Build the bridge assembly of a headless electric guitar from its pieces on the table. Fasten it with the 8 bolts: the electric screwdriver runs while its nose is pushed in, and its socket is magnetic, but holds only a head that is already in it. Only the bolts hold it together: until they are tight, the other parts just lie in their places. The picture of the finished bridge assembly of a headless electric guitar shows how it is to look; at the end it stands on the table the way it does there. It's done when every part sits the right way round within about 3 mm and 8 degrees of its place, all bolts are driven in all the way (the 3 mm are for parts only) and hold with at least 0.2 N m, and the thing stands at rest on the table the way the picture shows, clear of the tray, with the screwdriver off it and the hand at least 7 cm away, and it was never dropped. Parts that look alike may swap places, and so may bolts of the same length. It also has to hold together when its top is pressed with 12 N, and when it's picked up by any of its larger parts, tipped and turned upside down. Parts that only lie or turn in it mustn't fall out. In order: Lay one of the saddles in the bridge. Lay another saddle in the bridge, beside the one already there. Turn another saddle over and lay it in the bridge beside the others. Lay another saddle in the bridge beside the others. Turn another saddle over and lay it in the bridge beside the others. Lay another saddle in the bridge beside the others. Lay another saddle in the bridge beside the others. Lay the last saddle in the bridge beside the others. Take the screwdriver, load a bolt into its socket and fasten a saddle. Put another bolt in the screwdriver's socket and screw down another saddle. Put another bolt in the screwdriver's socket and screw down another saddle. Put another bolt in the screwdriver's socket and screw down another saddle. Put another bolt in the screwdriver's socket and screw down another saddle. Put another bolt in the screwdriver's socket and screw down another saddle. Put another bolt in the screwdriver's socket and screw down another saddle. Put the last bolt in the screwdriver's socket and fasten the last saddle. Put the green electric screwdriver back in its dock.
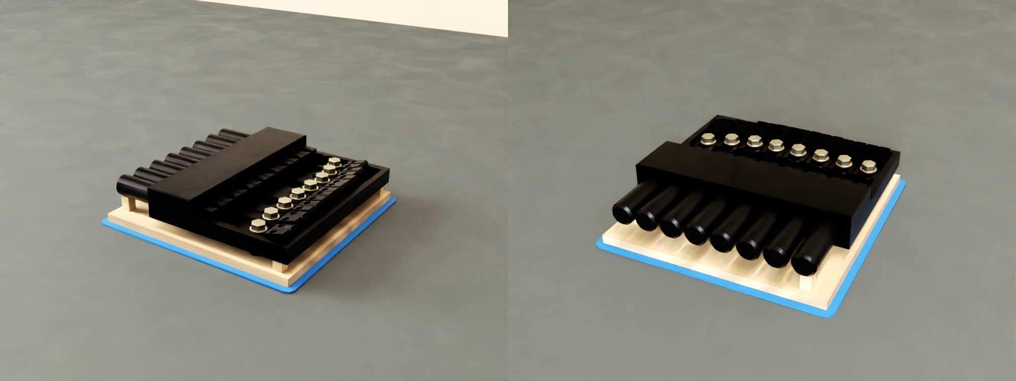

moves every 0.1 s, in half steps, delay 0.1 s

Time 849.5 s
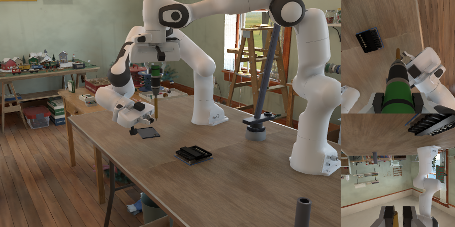C517 R477618588582534454551491586012e478536701 L483564581499600499404499472035e602506565

R500544590561508521500 L553540534
R502544596565512527500 L562552539
R502544598565514529500 L568562539
R502542596565516531500 L570568541
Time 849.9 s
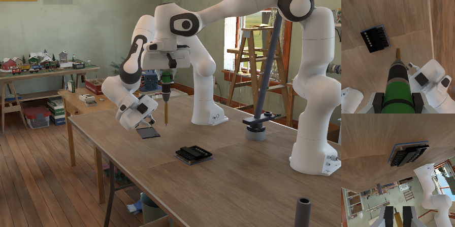C517 R477628607572562469561465571012e489522701 L495574588499600499404498472035e611502567

R500540594565518531500 L568568543
R500538594563522535500 L568568547
R498540598561524536500 L570568547
R500538598556524540500 L568566543
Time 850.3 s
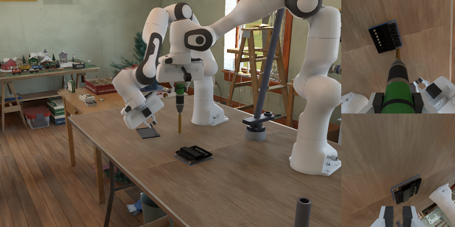C517 R477636627553585493579454540012e503512699 L509589598498600499404498472035e619500570

R500540600554524542500 L565562535
R502540598552526544500 L551554528
R500542596550526546500 L537542524
R501544586544524544500 L521528515
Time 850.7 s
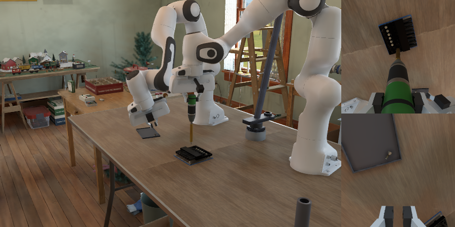C517 R476644648527594520595471507012e512507698 L521602605499600499404498472035e624499572

R501548572536520540500 L510518508
R502544554527514531500 L502510502
R500534538517508521500
R499524520510504510500
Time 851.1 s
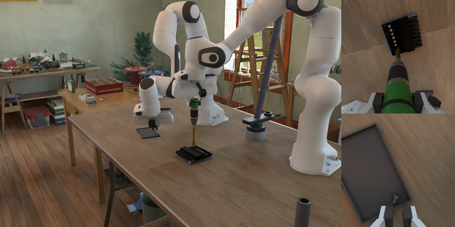C517 R476653662507592539599497489012e512508695 L523606606499600499404499472035e623499572

R502516508
R500508500
hold
R500500500
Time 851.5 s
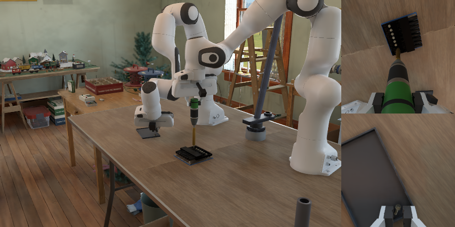C517 R476656664506591542599500488012e510510693 L523606606499600499404499472035e623499572

hold
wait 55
R500504500 L502500500
R500508502500502502500 L502502500
R502514502500504502500 L502504500
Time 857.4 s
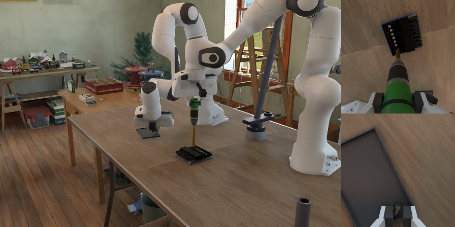C517 R476657664505591542599500488012e509510693 L524606606499600499404499472035e623499572

R502516500500504500500 L502506500500500502500
R500516498 L502506500
R500512500500502500500 L500504500
R500508500 L500504500
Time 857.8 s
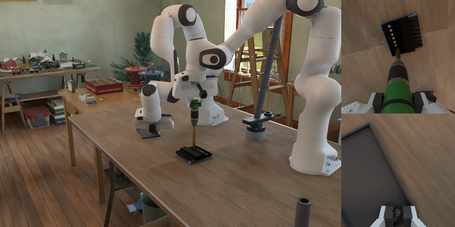C517 R476660664506591542599500486012e507512691 L524607606498600499404498472035e623499572

L500506500
hold
R498500500500500500488
hold
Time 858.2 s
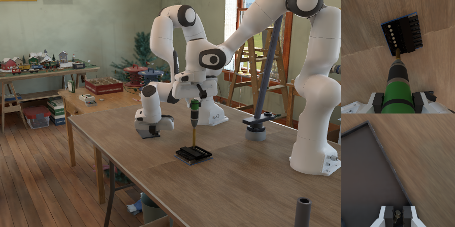C517 R477661664506591542599500485012e506513691 L524607606498600499404498472035e623499572

R500500500
hold
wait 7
Re504500494
hold
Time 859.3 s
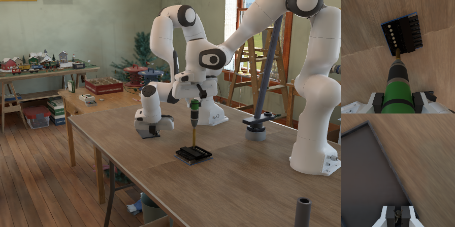C517 R476661664506591542599500485008e506513691 L524607606498600499404498472035e623499572

hold
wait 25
L500502500
L500500500
L500498500
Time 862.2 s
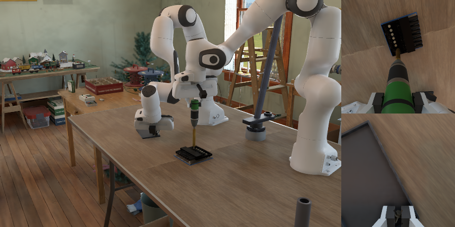C517 R476661664506591542599500485008e507513690 L524607606498600499404498472035e623499572

L502496500
hold
L500498500
L500502500
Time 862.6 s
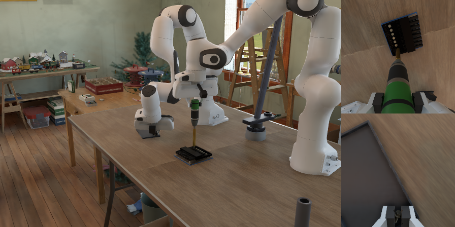C517 R476661664506591542599500485008e507513690 L524607606498600499404498472035e624499572

L500504500
hold
L500500500
hold
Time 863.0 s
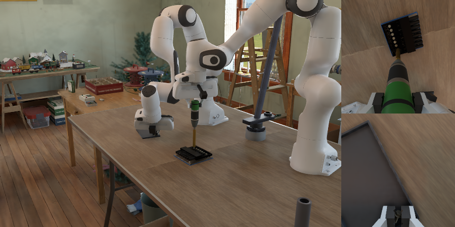C517 R476661664506591542599500485008e507513690 L524608606498600499404498472035e623499572

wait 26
L500500500
hold
L500502498
hold
L502502500
